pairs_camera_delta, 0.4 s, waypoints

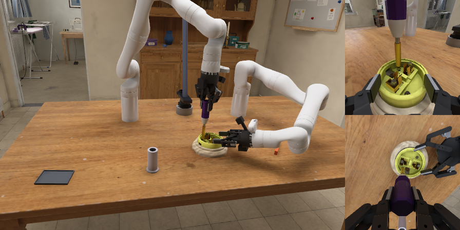R 146 -45 1058, -5 92 39, 66 33 -68, 32. L 208 99 1092, -86 1 50, 47 -33 82, 76. Camera 578, 4 -92 -39

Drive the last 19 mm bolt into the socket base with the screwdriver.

R: position x=+0 y=+6 z=+3 rotation rx=-0.1 ry=+0.0 rz=-0.1 grip=-10 | L: position x=+0 y=+7 z=+3 rotation rx=-0.1 ry=+0.2 rz=-0.8 grip=-1
